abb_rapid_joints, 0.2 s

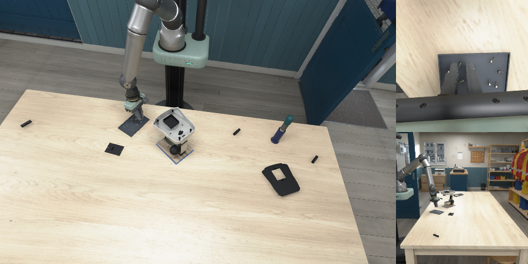R joints 8 47 -14 117 65 25 37, 484 -111 822, 14 17 -98, 90 -44 5, 12. Torso joints 589. Base. Camera 1219 159 1788, -57 4 -82, -7 99 9
MoveAbsJ [7.7,47.4,-14.3,117.3,65.1,24.5,37.0], vmax, fine, tool0;
g_MoveTo 12.0;
Set_torso [588.6];
Set_base [0.0,0.0,0.0];

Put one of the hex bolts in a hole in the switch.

MoveAbsJ [9.5,48.2,-12.7,118.1,71.8,24.0,42.4], vmax, fine, tool0;
Set_base [0.0,-0.2,0.0];
